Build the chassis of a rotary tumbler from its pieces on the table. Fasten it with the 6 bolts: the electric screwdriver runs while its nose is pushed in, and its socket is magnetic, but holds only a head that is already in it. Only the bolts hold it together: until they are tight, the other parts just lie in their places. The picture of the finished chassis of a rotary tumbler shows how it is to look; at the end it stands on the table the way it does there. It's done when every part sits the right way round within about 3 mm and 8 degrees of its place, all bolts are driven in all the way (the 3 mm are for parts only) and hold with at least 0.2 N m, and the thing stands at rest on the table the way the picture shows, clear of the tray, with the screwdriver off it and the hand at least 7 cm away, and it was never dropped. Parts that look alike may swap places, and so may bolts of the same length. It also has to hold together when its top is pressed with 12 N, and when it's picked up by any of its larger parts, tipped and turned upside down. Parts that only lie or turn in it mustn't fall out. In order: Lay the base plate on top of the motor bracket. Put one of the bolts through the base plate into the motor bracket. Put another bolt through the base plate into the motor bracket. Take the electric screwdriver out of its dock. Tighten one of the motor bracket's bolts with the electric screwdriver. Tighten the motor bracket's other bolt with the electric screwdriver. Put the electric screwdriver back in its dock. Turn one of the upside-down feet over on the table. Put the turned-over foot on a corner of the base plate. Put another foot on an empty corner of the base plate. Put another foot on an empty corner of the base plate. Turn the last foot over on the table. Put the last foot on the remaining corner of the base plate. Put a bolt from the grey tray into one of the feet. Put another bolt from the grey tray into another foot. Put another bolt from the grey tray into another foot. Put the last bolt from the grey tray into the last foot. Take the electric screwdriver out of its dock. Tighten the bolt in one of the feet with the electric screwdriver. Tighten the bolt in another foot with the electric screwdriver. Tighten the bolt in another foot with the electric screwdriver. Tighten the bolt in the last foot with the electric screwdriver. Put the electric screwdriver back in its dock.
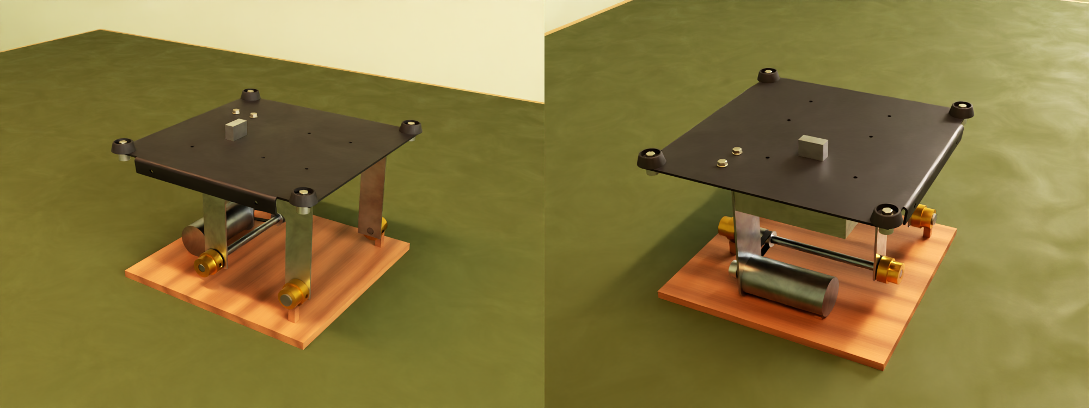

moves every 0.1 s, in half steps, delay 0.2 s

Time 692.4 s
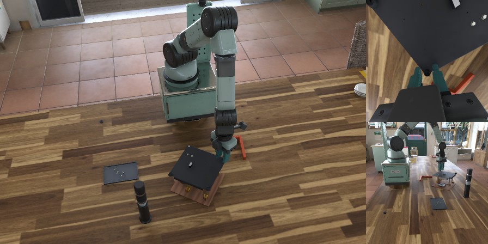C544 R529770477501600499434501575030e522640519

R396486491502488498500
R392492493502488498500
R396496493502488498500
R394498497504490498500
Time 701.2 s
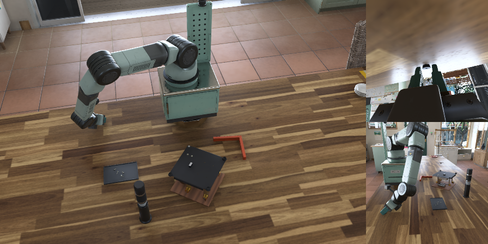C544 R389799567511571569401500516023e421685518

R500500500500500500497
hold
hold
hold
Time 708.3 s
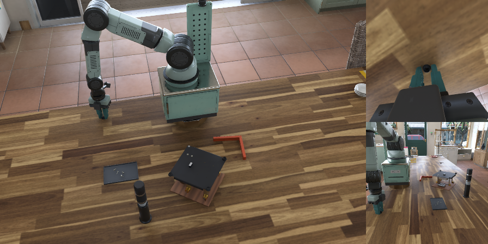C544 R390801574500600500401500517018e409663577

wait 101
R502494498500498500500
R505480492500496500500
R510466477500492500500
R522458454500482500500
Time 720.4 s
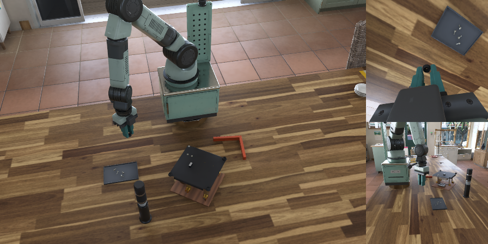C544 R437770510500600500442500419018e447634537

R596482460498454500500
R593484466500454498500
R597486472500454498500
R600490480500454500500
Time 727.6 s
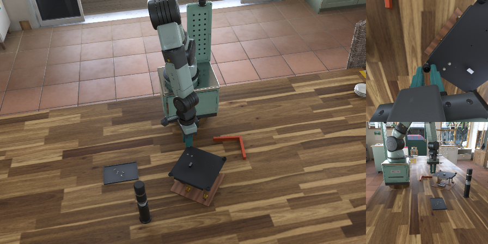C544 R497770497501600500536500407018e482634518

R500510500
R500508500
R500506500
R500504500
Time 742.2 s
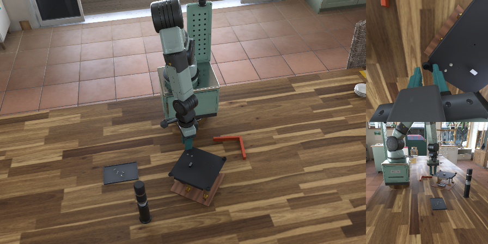C544 R495770496500600499529499404025e480633519

R436510475500570498500
R432516474500572498500
R432518474500570500500
R434518478500570500500
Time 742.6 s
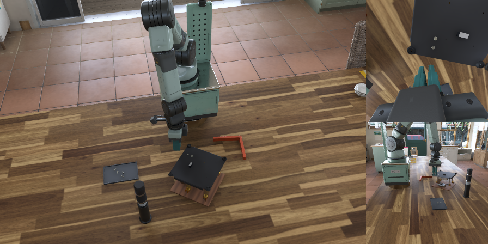C544 R482771491501600499480499402009e472636518

R431520480500570500500
R429520482500572500500
R429520486498572500500
R429520490498570500500
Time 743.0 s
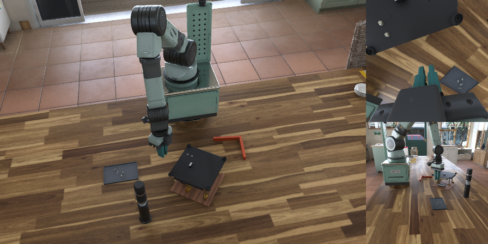C544 R466775486501600499432500427009e464641515

R424520492498570500500
R422522496498570500500
R420522497498572500500
R420522499498570500500
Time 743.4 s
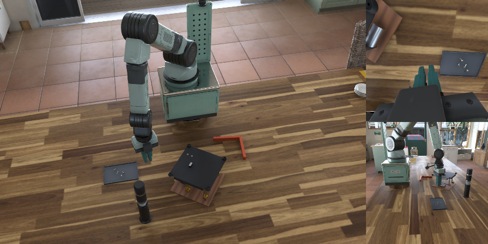C544 R450780484501600497404500473009e456646514

R419520503498570500500
R417520505498570502500
R419524505498568502500
R419530505498566502500
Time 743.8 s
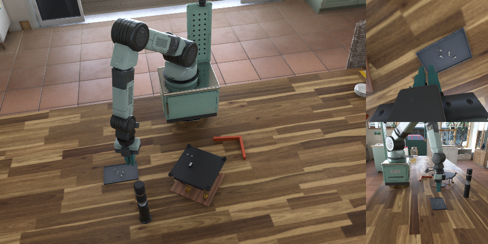C544 R432784484499600496404501526009e448651514

R425534504498562502500
R448536504498546502500
R472534504500526502500
R490524501500510500500
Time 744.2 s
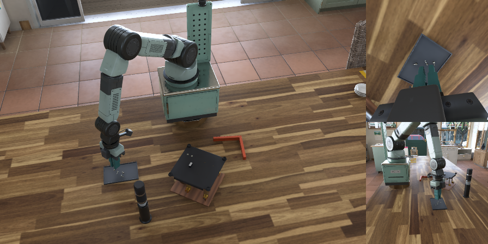C544 R415791485497600496427500568009e441659512

hold
hold
hold
hold
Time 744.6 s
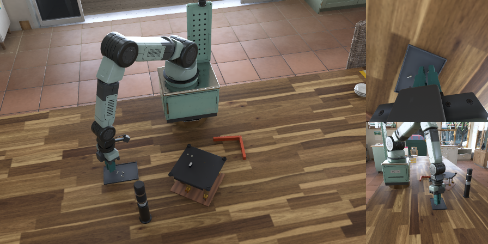C544 R413795485496600496432500573009e440662511

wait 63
R500502500500496500500
R500504500500492500500
R500504500500488500500
R502504498500488500500
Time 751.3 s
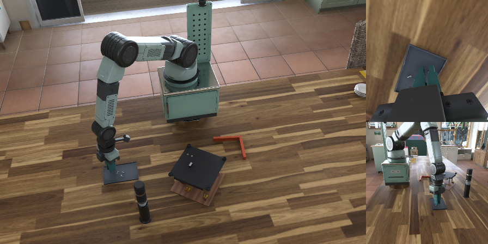C544 R413795485496600496430500572009e440662511

R502506498500488500500
R500506500500488500500
R500504502500488500500
R500504502500488500500
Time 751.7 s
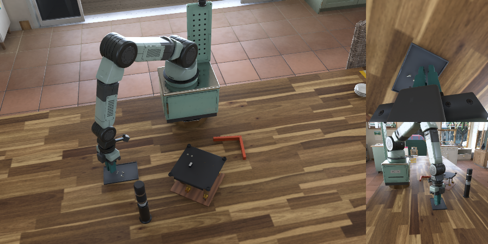C544 R413797485497600496424500565009e438663512

R502506500500488500500
R502506498500488500500
R502508500500490500500
R500510500500492500500
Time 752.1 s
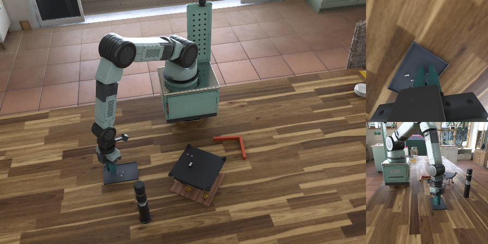C544 R414798485497600495418500558009e437664512

R500512500500494500500
R500510500
R500508500
hold
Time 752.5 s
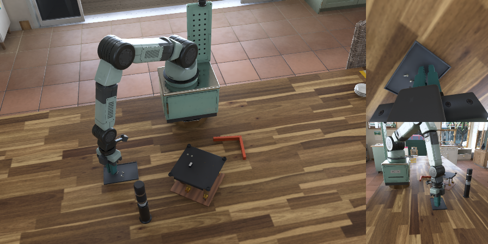C544 R414800485497600495415500553009e436666512

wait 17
R500502500500500500491
hold
hold
hold
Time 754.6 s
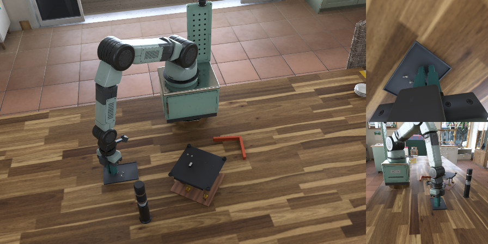C544 R414800485497600495415500553006e436666511

hold
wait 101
R502492498498498502500
R506476495498494502500
R523458486496478502500
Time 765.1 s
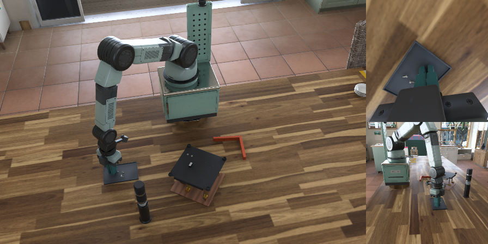C544 R414800485497600495415500553006e436666512

R545444472494456503500
R561442461492440503500
R572446458490434501500
R574452458486432501500
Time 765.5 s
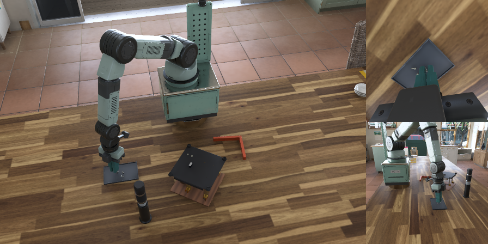C544 R421790481496599490405500531006e442656514

R576452456482430499500
R578452460478430494500
R577454466477432492500
R579454468473434488500
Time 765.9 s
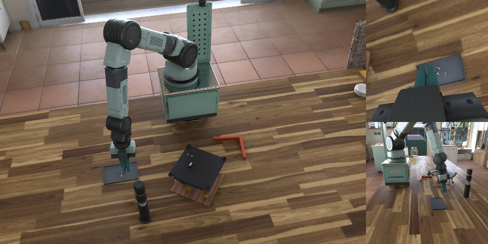C544 R437780471504598479402500480006e441649522

R579456472471436482500
R578456476472438476500
R578454478472440470500
R578454482475440466500
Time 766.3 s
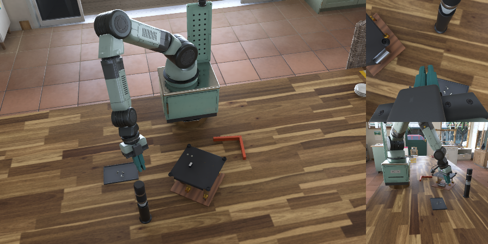C544 R455770465527591468424500436006e426653535

R575456486477442462500
R573460490481444460500
R571466492485446461500
R557482495491458467500
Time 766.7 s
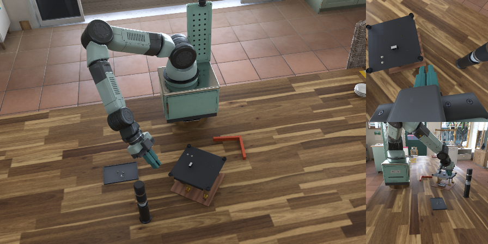C544 R472760461561574472459500409006e409677543

R536502497496472478500
R520510500499484488500
R508508501
R502504500500500498500
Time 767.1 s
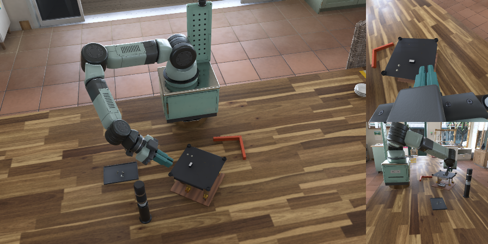C544 R482757461581558488486499401006e407694538

hold
hold
hold
hold
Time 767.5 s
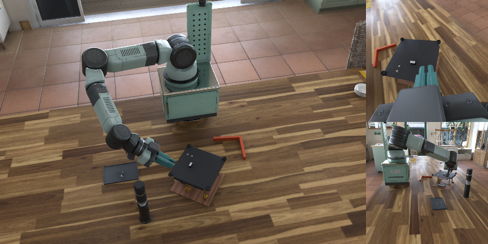C544 R483758461582557489487499401006e407695538

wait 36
R500500500500500498500
R498506500499500486500
R496512500496500474500
R496518500495500461500
R496518502495500459500
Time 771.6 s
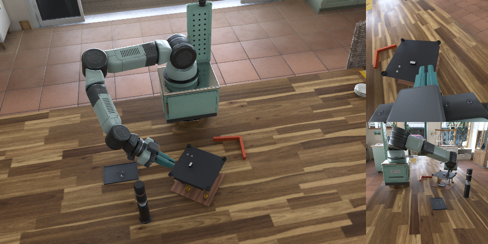C544 R482758461585551489487500401006e405703540

R494518501497500464500
R496516500496500472500
R496516500498500480500
R498514502499500486500
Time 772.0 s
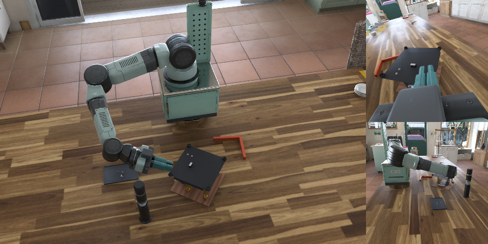C544 R481762461596526488487500401006e405723543

R498512502499500492500
R498510500
R500508500
R502506500
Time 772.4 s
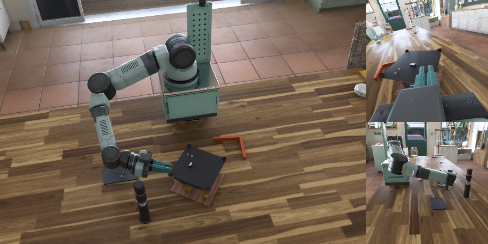C544 R480765461598516487487500401006e407729544

R500504500
R500504500
hold
hold
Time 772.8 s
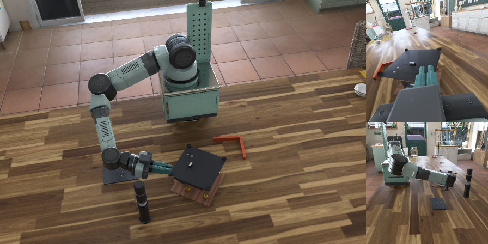C544 R480766461598517487487500401006e407730544

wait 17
R500502498
hold
R500502500
R500504500
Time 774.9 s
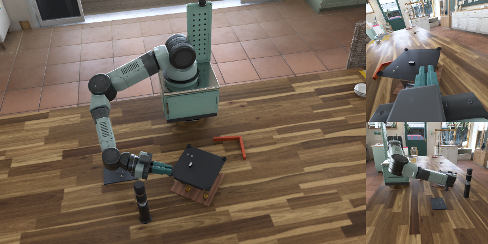C544 R481767461598517487487500401006e407730543

hold
R500504500
hold
hold
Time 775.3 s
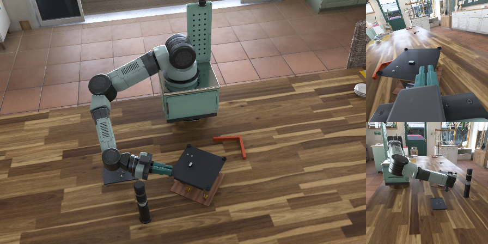C544 R481767461598517487487500401006e407731543

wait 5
Re497476490
hold
hold
hold
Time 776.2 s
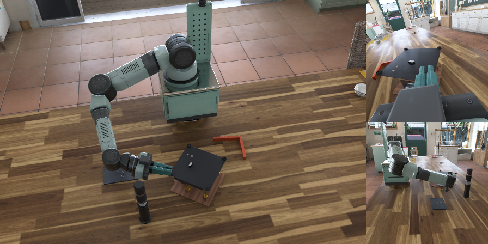C544 R481767461598517487487500401006e407727542

R500500500
R500500502
hold
R500502502
R500504500
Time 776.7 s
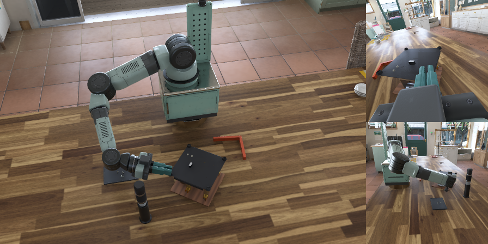C544 R481767461598517487487500401006e407728542

R500504500500500500517
hold
hold
hold
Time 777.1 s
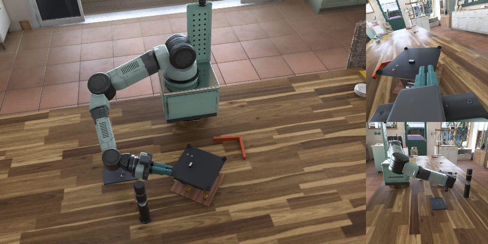C544 R481768461598517487487500401008e407728542

hold
hold
hold
hold
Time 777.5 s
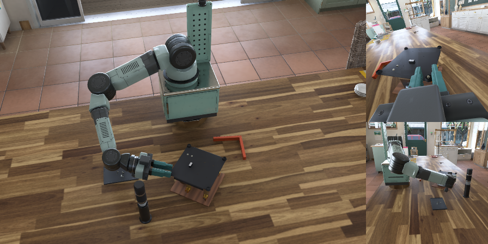C544 R481768461598517487487500401023e407728542

hold
hold
hold
hold
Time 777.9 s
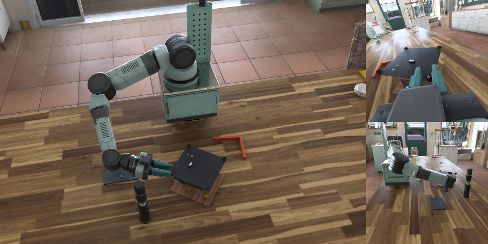C544 R481768461598517487487500401023e407728542

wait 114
R500490500
R500474500500500500487
R490470505501492510500
R473478514502482528500
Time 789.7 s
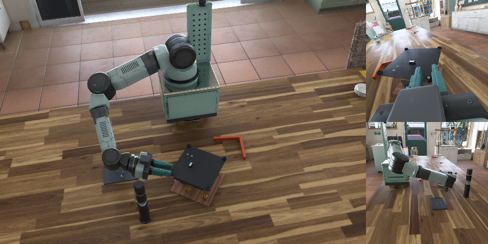C544 R481765461598517487487500401023e406726543

R456498520500472544500
R448518524500466554500
R442528525495464558500
R436532525491462557500
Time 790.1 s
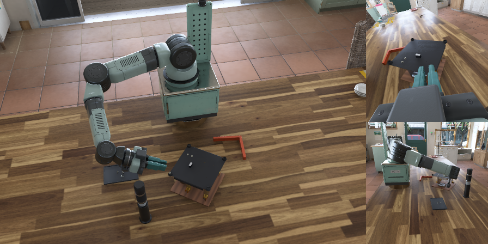C544 R472765465589545505506499400010e407707536

R434532525489462555500
R432532524483460555500
R430534526480458552500
R426534526478456548500
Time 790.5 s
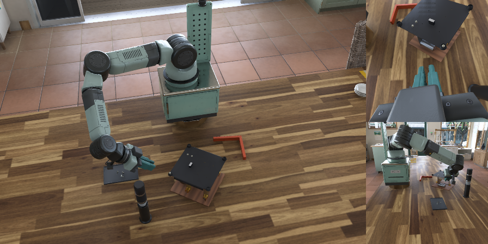C544 R458772471559578521535499406010e411690531

R423532530474452542500e503458516
R421534534473448536500
R418536539473444530500
R416536543476440522500
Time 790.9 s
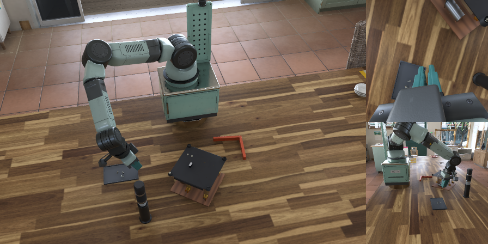C544 R441779477523596519566499425010e412680534

R418540543479442516500
R431548538483448511500e476516550
R449548530487462507500
R475542514492480503500
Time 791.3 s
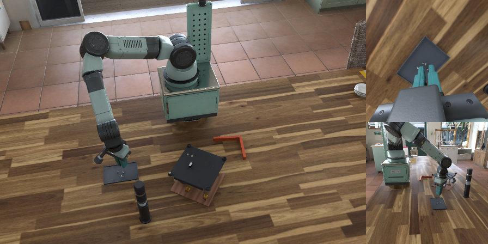C544 R424789487504600508592500460010e407680544

R490526505
R498512502
hold
hold
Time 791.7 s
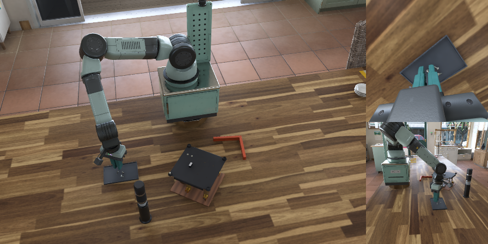C544 R421795489502600505595500468010e406683546

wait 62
R500506500500498500500
R500510500
R500512500
R498512502500498500500
